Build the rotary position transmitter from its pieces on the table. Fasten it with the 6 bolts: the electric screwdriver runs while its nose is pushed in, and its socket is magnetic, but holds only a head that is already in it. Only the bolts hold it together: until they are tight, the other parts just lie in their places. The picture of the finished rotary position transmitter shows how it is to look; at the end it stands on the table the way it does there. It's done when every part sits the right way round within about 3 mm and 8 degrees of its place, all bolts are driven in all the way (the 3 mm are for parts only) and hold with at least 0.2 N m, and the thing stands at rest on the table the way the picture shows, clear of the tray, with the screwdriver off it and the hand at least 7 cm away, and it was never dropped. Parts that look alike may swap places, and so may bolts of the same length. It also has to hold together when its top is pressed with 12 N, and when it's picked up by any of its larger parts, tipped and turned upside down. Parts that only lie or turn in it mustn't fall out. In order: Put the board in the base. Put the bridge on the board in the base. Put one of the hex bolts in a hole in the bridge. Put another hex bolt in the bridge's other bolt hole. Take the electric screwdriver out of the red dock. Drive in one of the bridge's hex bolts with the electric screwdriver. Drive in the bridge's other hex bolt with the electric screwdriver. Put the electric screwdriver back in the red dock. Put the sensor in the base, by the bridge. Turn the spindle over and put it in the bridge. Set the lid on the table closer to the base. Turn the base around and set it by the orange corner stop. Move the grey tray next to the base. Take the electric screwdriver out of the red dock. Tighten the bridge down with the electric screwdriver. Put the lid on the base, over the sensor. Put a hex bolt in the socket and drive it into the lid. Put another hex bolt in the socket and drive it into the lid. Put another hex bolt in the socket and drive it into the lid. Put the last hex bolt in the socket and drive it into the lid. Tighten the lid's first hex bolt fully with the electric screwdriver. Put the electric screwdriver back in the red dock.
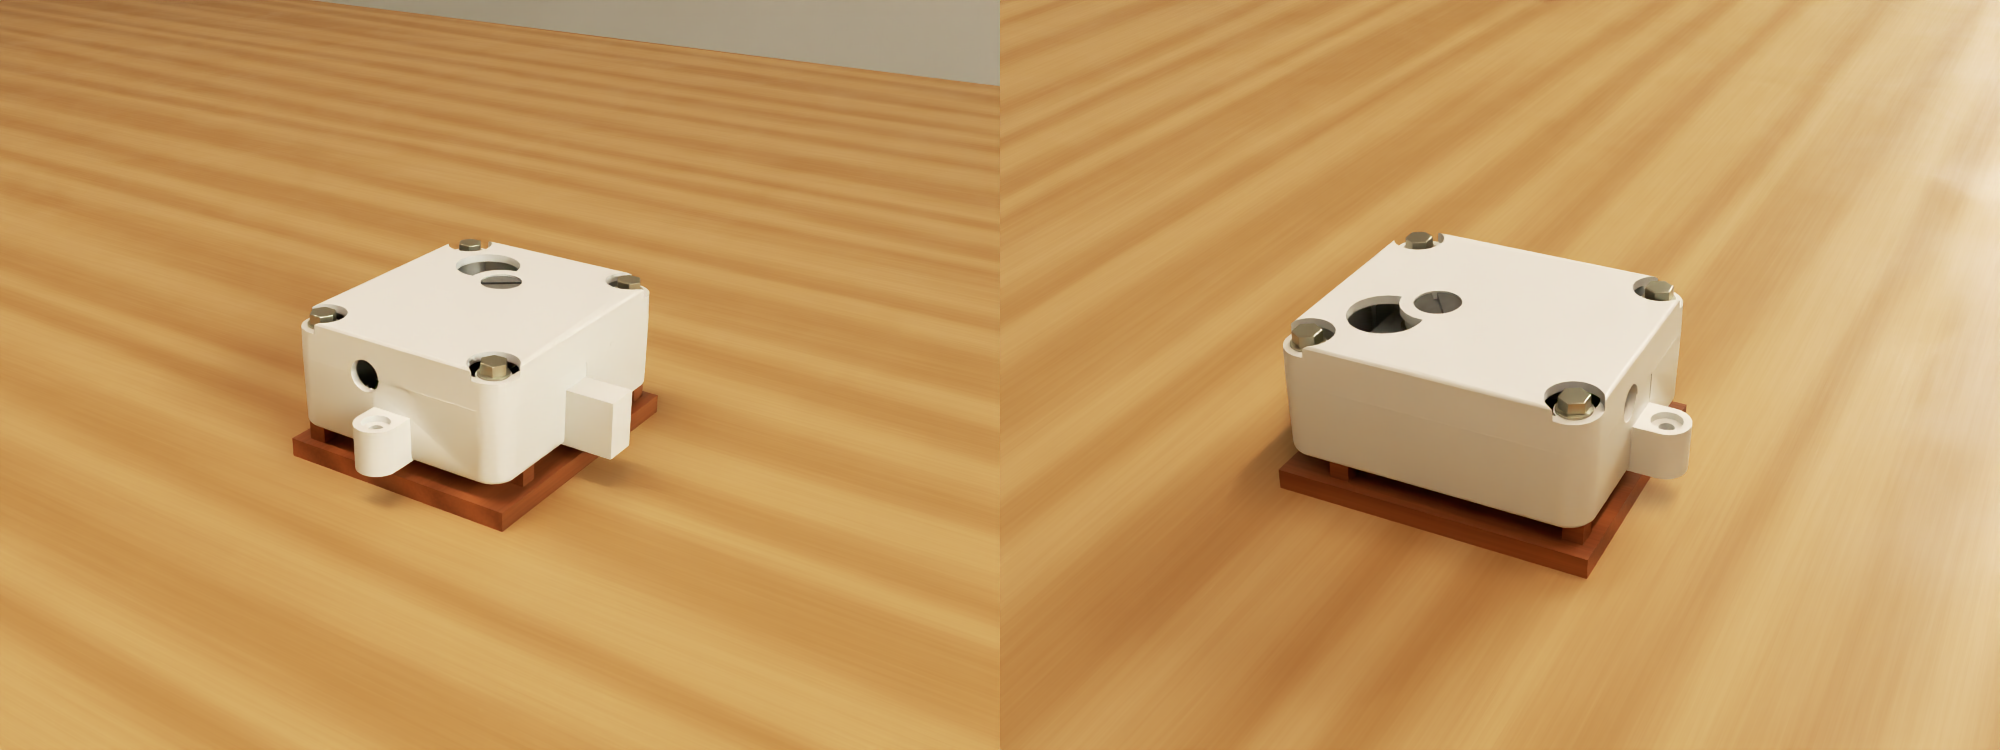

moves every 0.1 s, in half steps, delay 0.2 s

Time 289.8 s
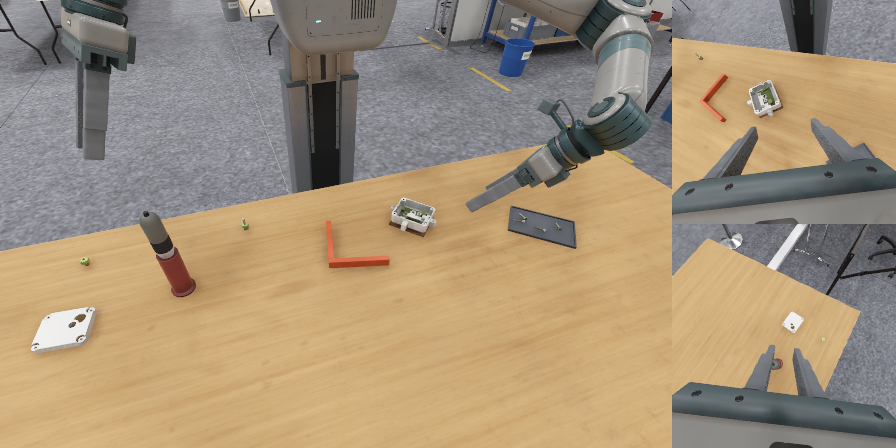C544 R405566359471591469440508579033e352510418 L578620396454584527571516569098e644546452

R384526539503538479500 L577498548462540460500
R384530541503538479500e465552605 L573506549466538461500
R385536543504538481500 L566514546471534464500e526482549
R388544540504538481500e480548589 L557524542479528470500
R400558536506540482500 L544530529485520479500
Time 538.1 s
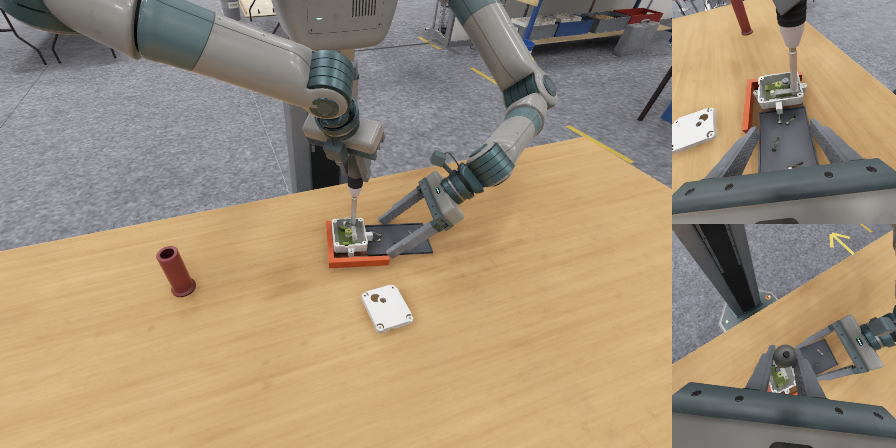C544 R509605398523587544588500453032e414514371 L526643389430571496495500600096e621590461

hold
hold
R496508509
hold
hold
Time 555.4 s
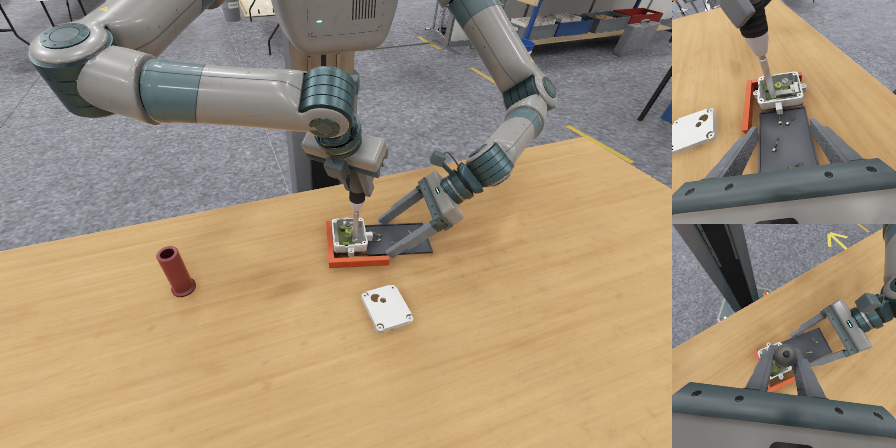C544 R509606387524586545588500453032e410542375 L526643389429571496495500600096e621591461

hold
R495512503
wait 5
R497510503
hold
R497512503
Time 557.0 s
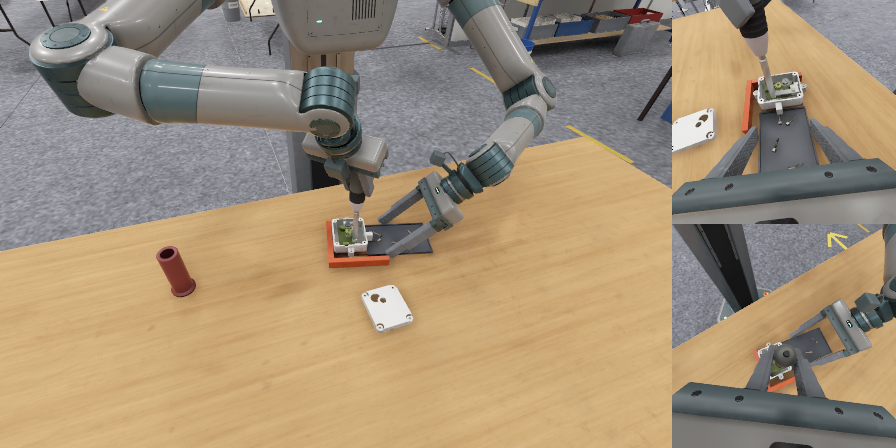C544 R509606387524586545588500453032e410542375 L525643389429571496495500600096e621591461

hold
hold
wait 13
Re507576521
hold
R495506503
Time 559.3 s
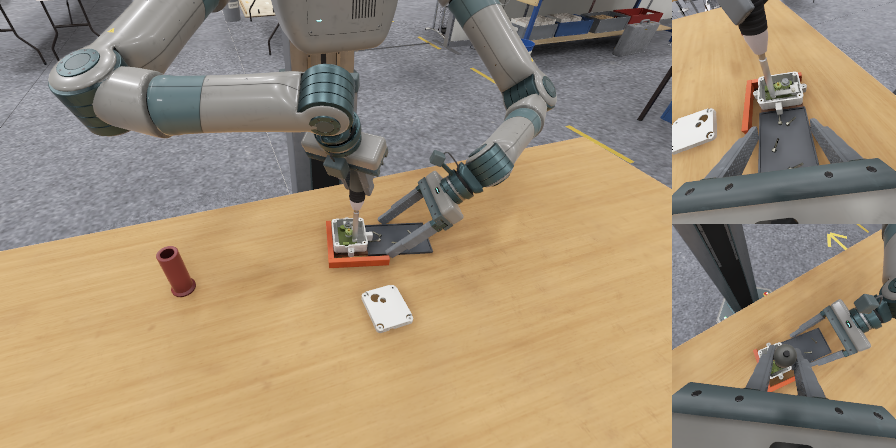C544 R509605387524586544588500453032e410551377 L525643389429571496495500600096e621591461

R496480501
hold
hold
hold
hold
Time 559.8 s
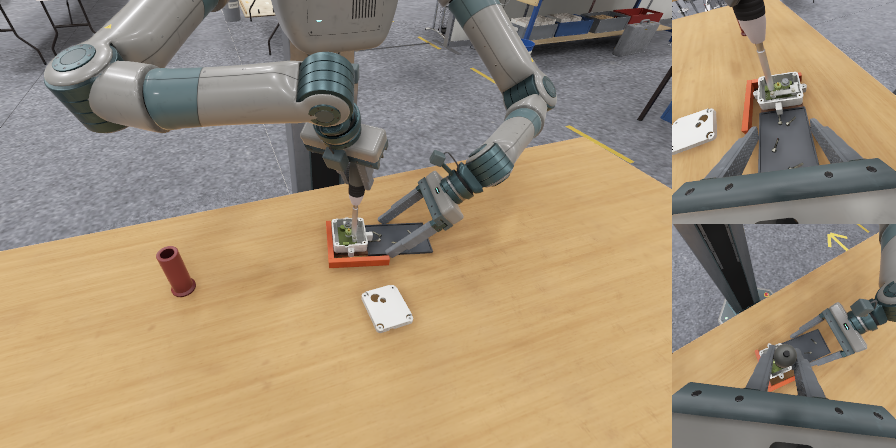C544 R509601387523586544588500453032e410549377 L525643389429571496495500600096e621591461

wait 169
R499492502
R497476503
R495454503
R479434499
R457426494
R421434488
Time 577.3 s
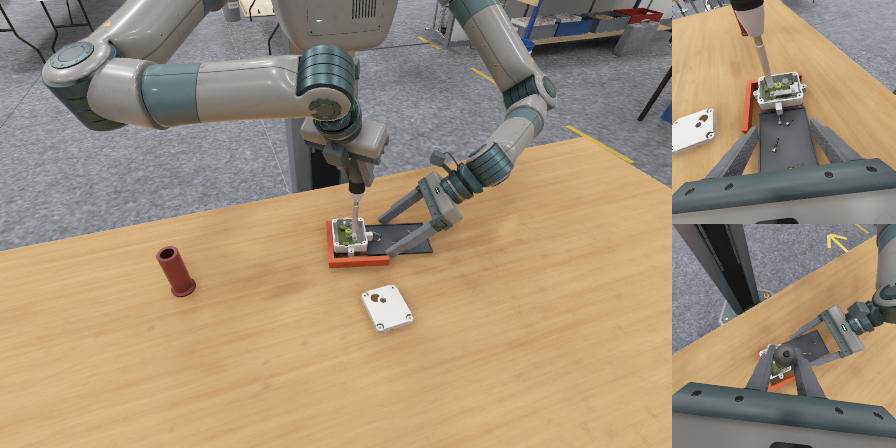C544 R509600387523586545588500453032e410548377 L525643389429571496495500600096e621591461

R393450482
R376470480
R376484480
R385496482
R397504483
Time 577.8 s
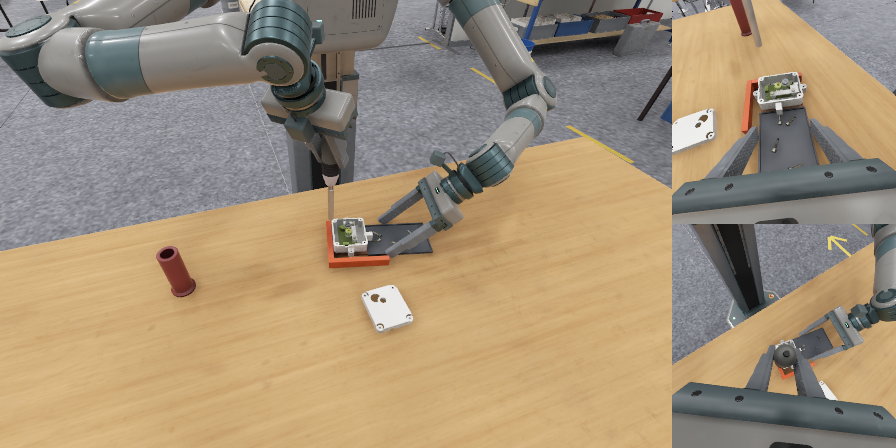C544 R496587385524587544588500453032e396540380 L525643389429571496495500600096e621591461

R411514488
R424524489
R445534492
R464536496
R481526498498500500500
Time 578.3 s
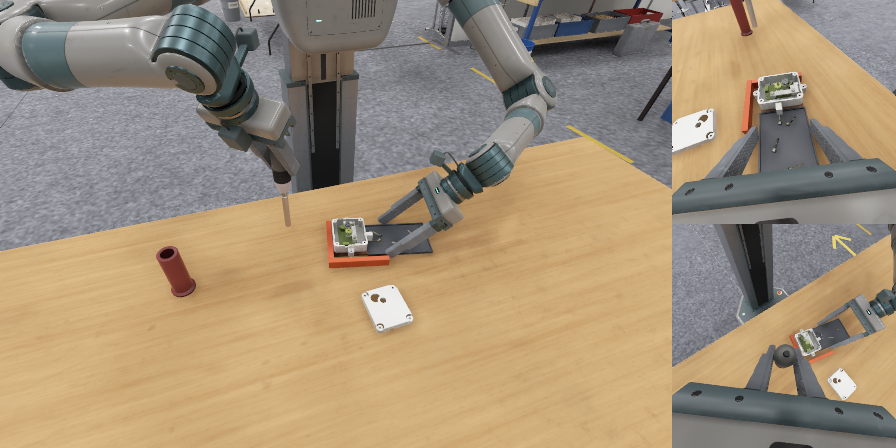C544 R472589381524586545588500453032e380539390 L525643389429571496495500600096e621591461

R492514502
hold
hold
hold
hold
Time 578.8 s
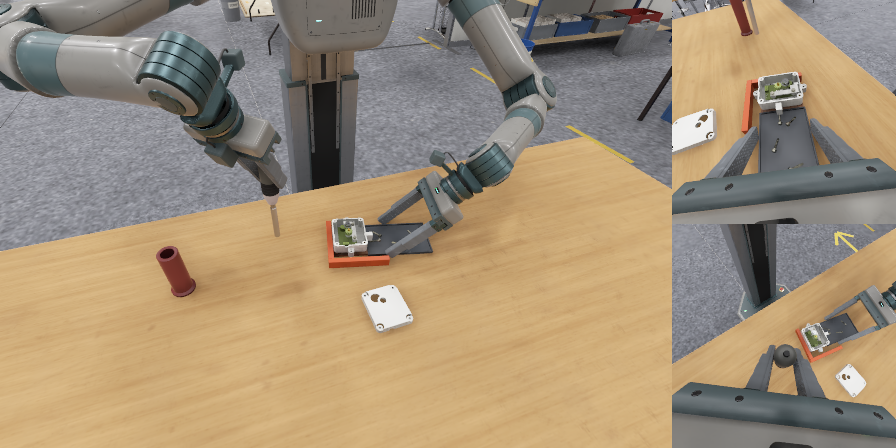C544 R468594380524587544588500453032e377540392 L525643389429571496495500600096e621591461

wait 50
R499496502
hold
hold
hold
hold
hold
hold
hold
hold
hold
hold
hold
hold
hold
hold
hold
hold
hold
hold
hold
hold
hold
hold
hold
hold
L488498503499500504514
L495498503499500504508
L501496504
L503496503
L503492503
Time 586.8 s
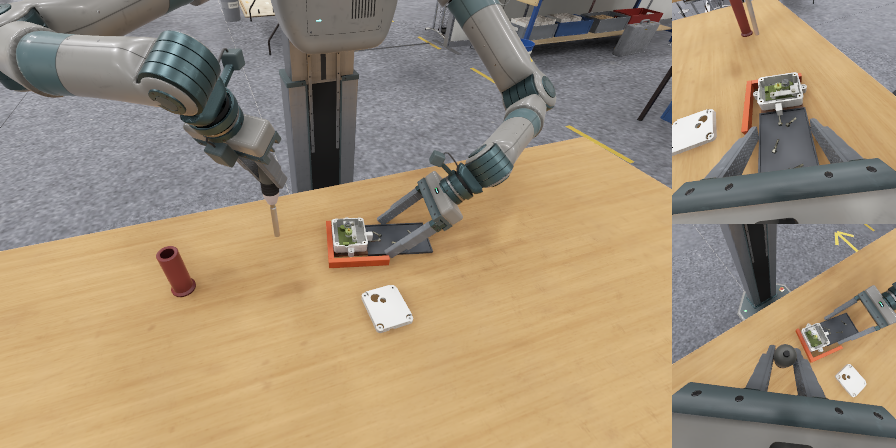C544 R467594380524587544588500453032e377540392 L525643389429570497495500600096e621591461

L503474503
L504452499498502500500
L502432481492508494500
L500424463484518485500
L497434443476532475500
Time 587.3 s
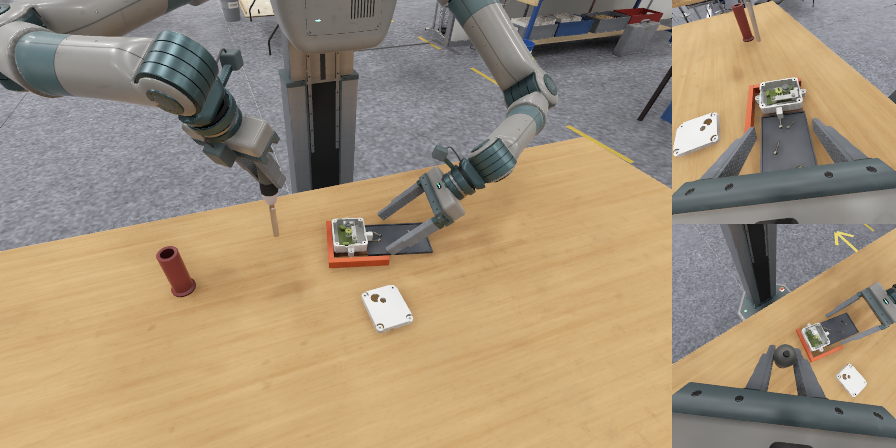C544 R467594380524587544588500453032e377540392 L525638389428570496496501600104e622590461

L495452433468542467500
L495466425467550463500
L496476423466554461500
L496480423468556460500
L494486423470558460500e429426397
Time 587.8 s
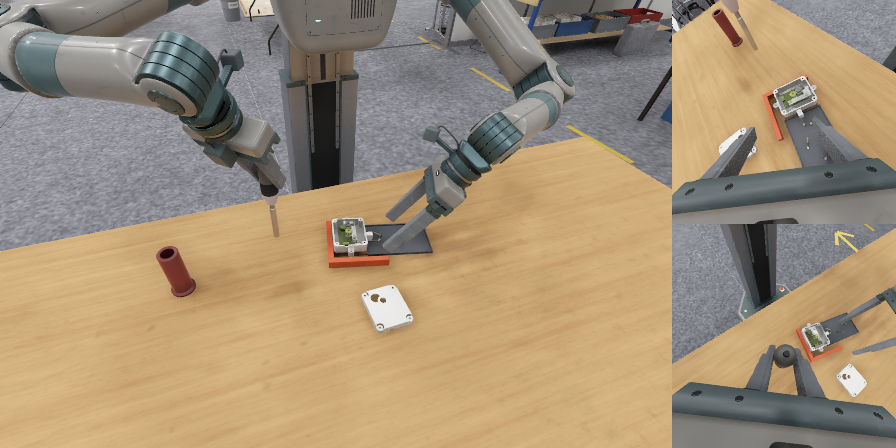C544 R467594380524587544588500453032e377540392 L524628378441581498519516597104e618579445

L497488425474558459500
L499490424478560460500
L499494426483560461500
L499496424485560462500
L497502425487558464500
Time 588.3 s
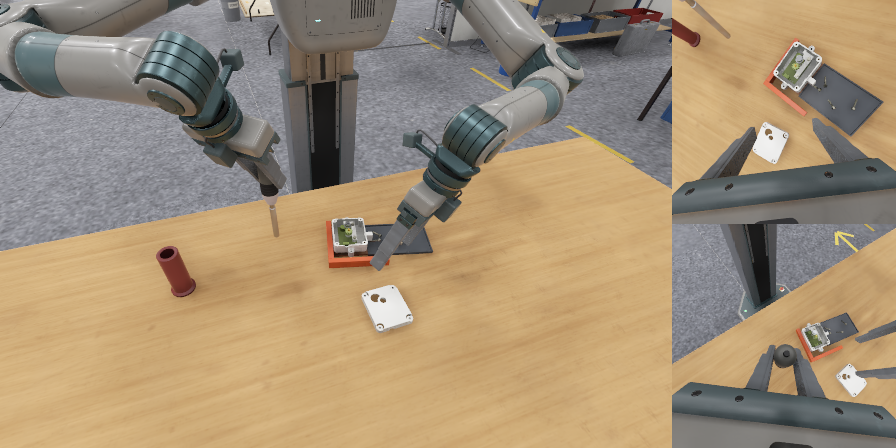C544 R467594380524587544588500453032e377540392 L523625359469595501567521571104e604564424

L495506425492556465500
L495518433495548470500
L496528446496538476500
L500536463496524484500
L503536479496514491500
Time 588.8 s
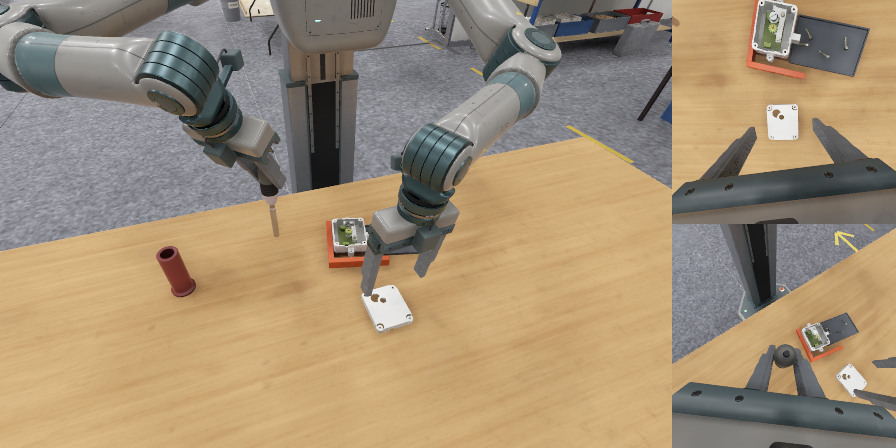C544 R467594380524587544588500453032e377540392 L522627343493600503593505537104e580553410

L504526491
hold
hold
hold
hold
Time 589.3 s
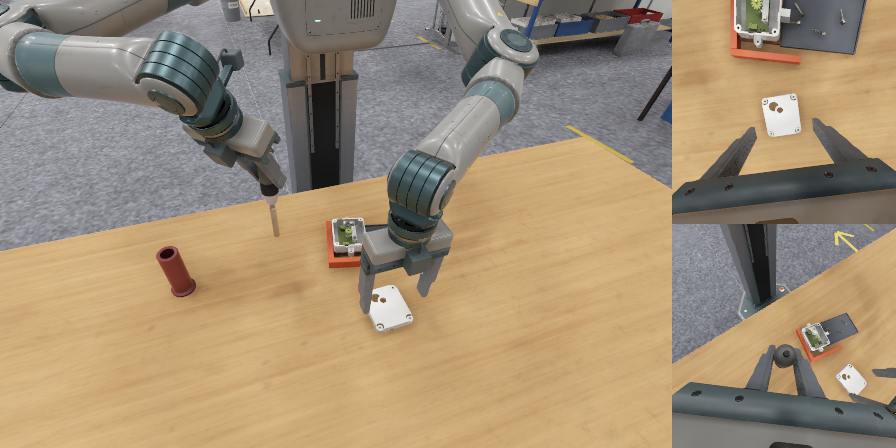C544 R467594380524587544588500453032e378540392 L522633339499600502596500529104e570553408

hold
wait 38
L500506508500500500494
L496524517498500499500
L493540524498498499500
L495550524498498499500e494526510
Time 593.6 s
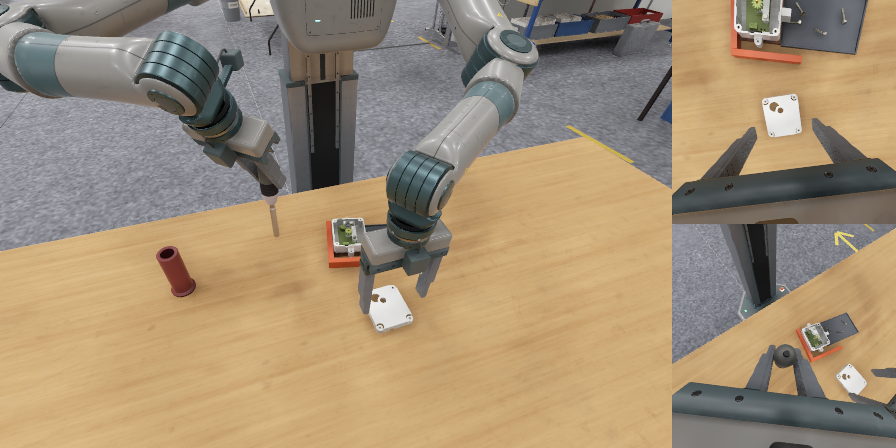C544 R467594380524587544588500453032e377540392 L522633339499600502596500529102e570553408

L495546515
L498540511
L499528506
L501514504
hold
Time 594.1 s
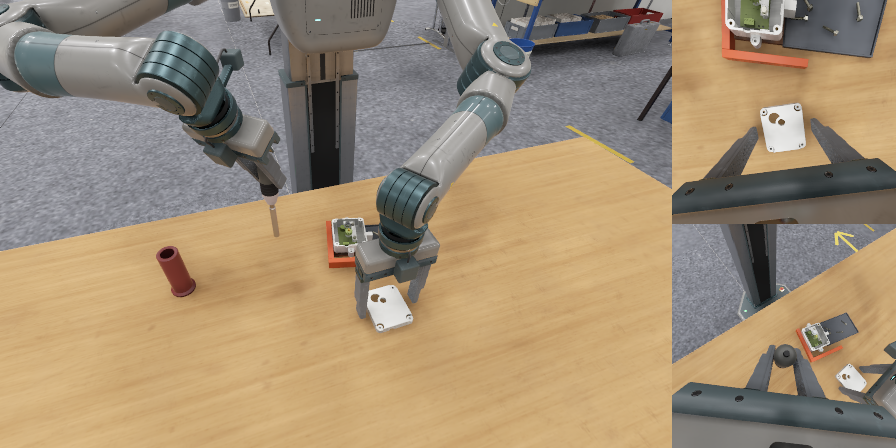C544 R467594380524587544588500453032e377540392 L521643342500600501596500530098e570558410

hold
L501498504498500500460
L501498504498500500460
L500498502500500500460
L500498502500500500490
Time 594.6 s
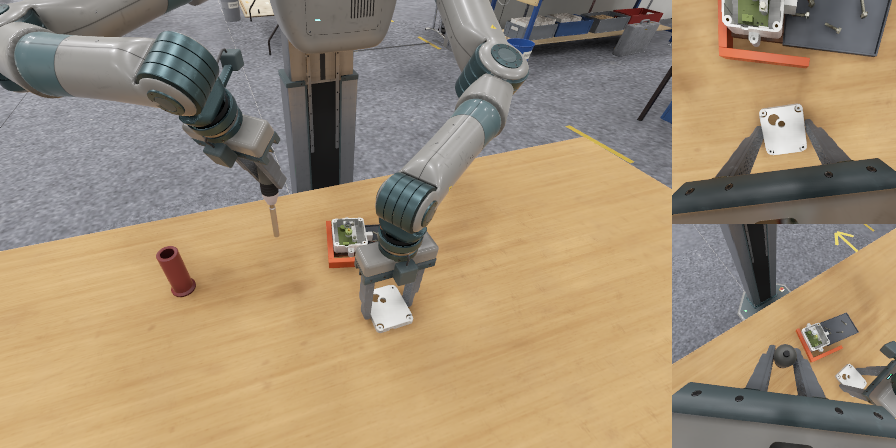C544 R467594380524587544588500453032e377540392 L521645343500600500596500530074e569559411

L500498502500500500490
L501498504498500500490
hold
L501498504500500500500
hold
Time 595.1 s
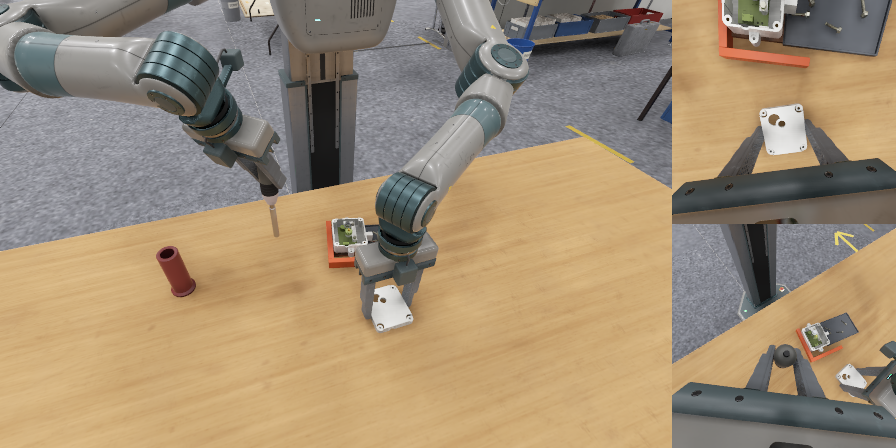C544 R467594380524587544588500453032e378540392 L520645343500600500596500530074e569559411

hold
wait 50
L501486504
L501466506
L496442517498502500500
L490428537496506501500
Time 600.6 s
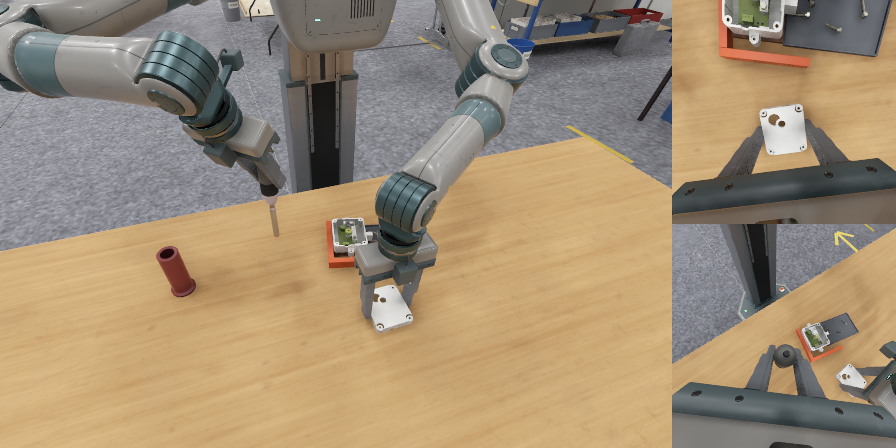C544 R467594380524587544588500453032e377540392 L520645343500600500596500530074e569559411

L481422560494510499500e557474499
L470424581494516499500
L461432597491520498500
L455440607491522498500
L456450611491520498500
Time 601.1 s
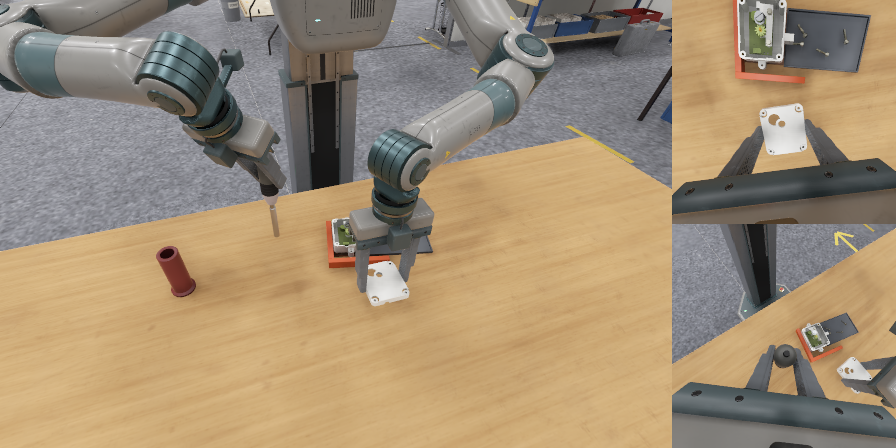C544 R467594380524587544588500453032e377540392 L517631351500600496597501525074e580554411

L457460607491520498500e517492502
L464474599493518497500
L466490592495516497500
L473508576498510499500
L478528556498506499500
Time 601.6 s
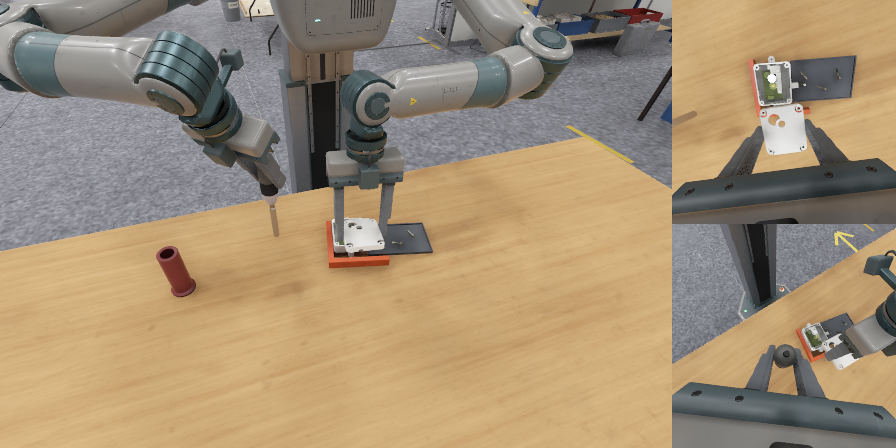C544 R467594380524587544588500453032e377540392 L508621372501599488599500510074e587553412

L487540534
L494542518500502500500
L500530508
L501516504
hold
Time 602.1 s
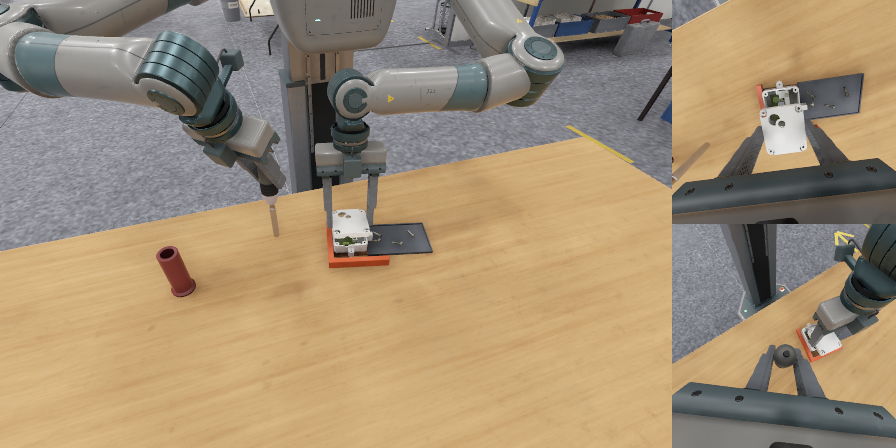C544 R467594380524587544588500453032e378540392 L504627383502599487600499505074e585557413

L500500502
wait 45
L501498504
L501500514498500500500
L502502524
L502506534
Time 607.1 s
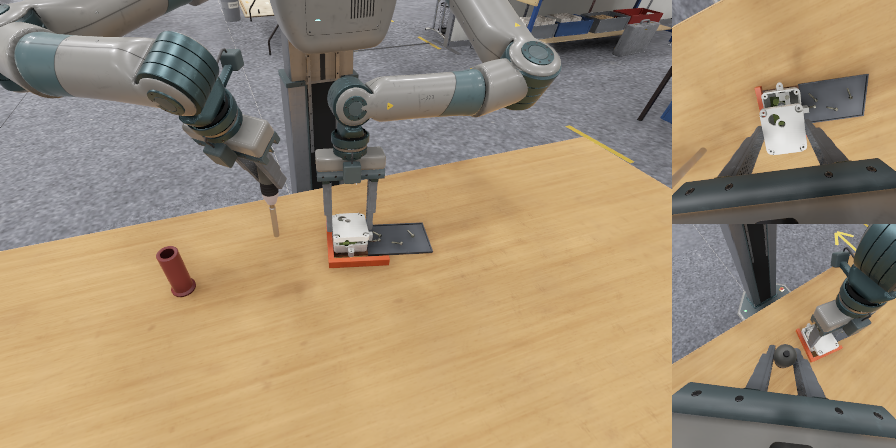C544 R467594380524587544588500453032e378540392 L504629383501599487600499505074e585559414

L502510534
L502516528
L504518518
L502514510
hold
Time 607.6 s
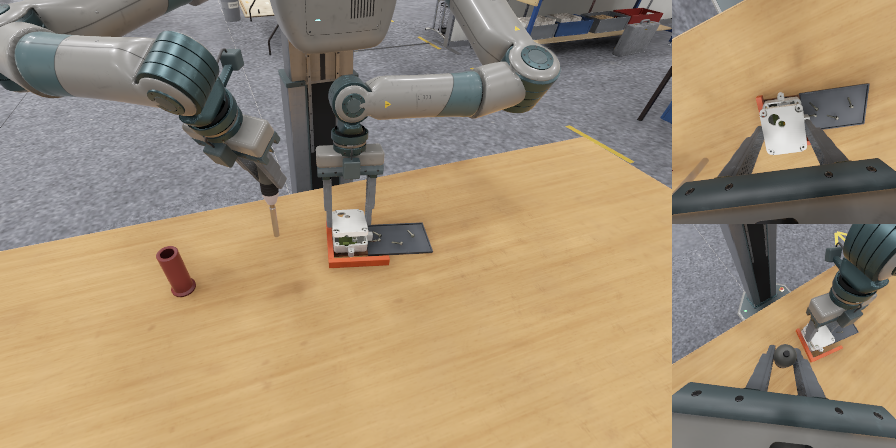C544 R467594380524587544588500453032e378540392 L504631388501599486600500505074e586561415

hold
hold
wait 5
L503500503498500500500
L503502503
L503504503
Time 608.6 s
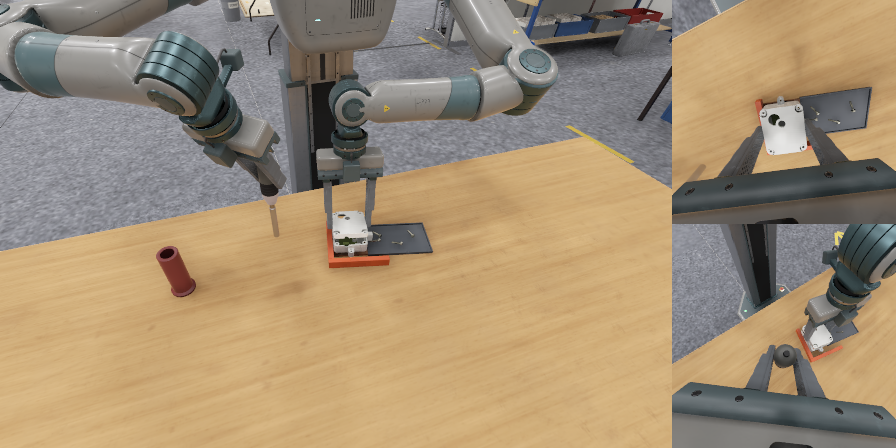C544 R467594380524587544588500453032e378540392 L504633389501599486600499505074e587563416

L500504502
L500504502
L500504502
L502502501
L502502501
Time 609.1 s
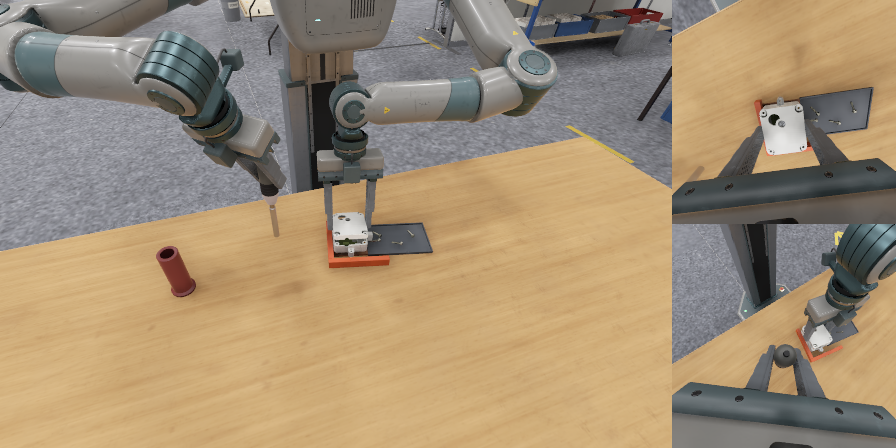C544 R467594380524587544588500453032e378540392 L504634389501599486600500505074e587563416

L502502501
L502504501e501496498
L502504501
L502498501e500502500
hold
hold
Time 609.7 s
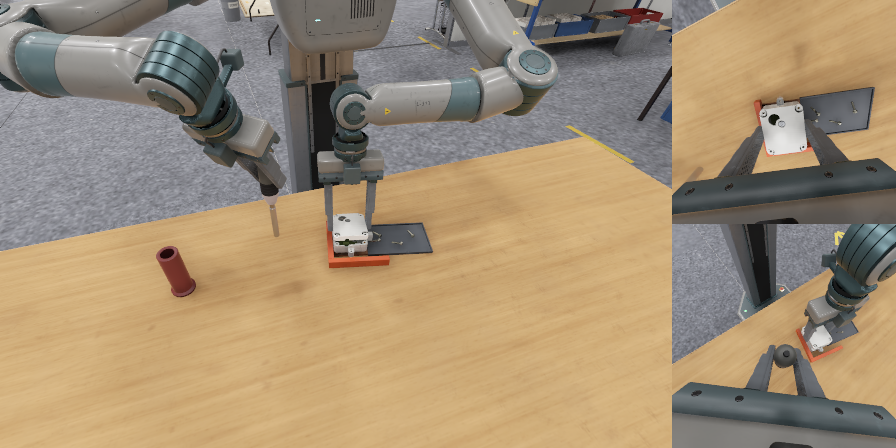C544 R467594380524587544588500453032e378540392 L505635389501599486600500505074e587563416

hold
hold
hold
hold
hold
hold
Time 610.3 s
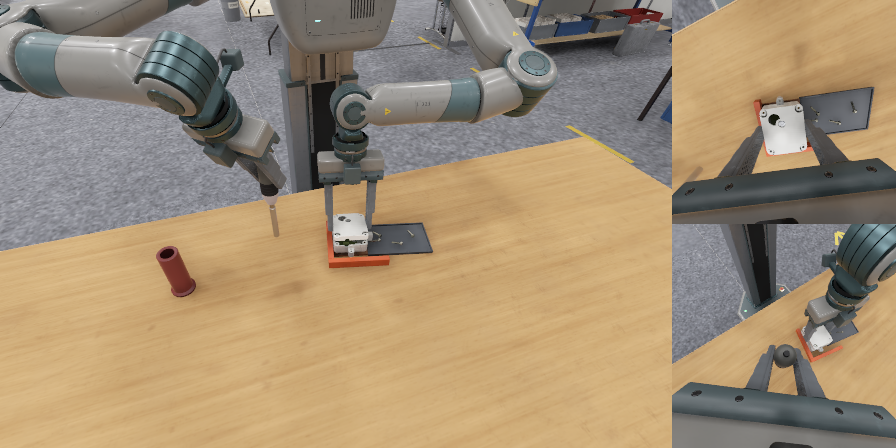C544 R467594380524587544588500453032e378540392 L505635389501599486600500505074e587564416

hold
L500500502
hold
L502502501
L502502500
hold
L502500500500500500500
L502500500
L501502498
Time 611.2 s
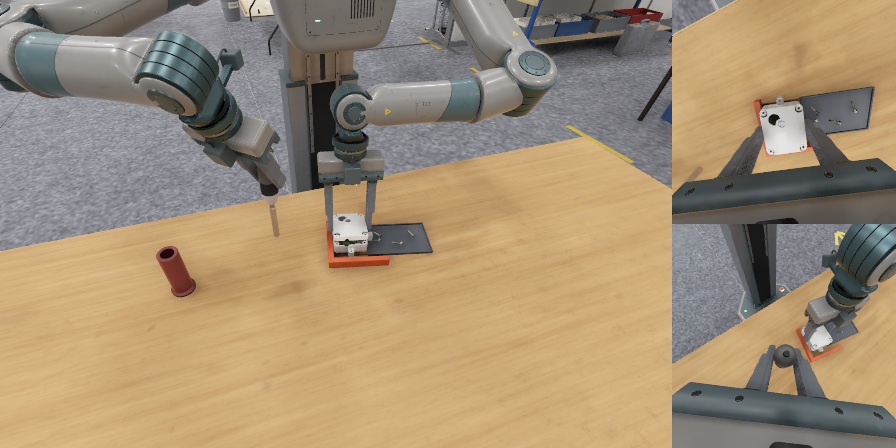C544 R467594380524587544588500453032e378540392 L505635389501599486600500505074e587564416

hold
L502500500
L502500500
hold
L501502498
hold
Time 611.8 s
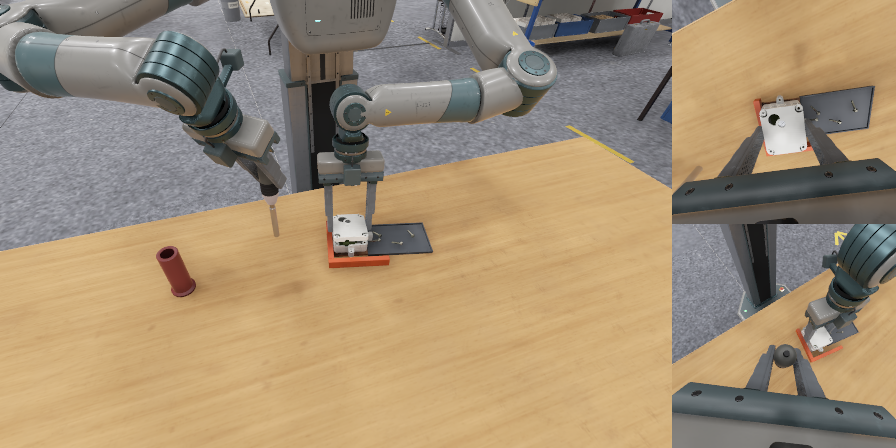C544 R467594380524587544588500453032e378540392 L505635389501599486600500505074e587564416

L503500497
hold
hold
hold
hold
L501500498
